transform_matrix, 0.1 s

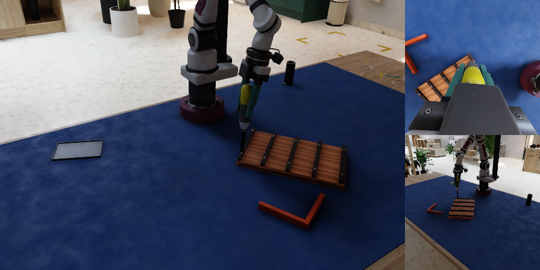R 331 -62 179, 0 -22 -98, -100 0 0, 33. Camera 1036 -634 653, -72 45 -53, 52 85 1
matrix: -0.002 -1.000 0.000 0.331 -0.976 0.002 -0.216 -0.062 0.216 0.000 -0.976 0.179; gripper: 0.033

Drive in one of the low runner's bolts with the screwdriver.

matrix: -0.004 -1.000 0.006 0.331 -0.977 0.003 -0.211 -0.061 0.211 -0.007 -0.977 0.177; gripper: 0.023
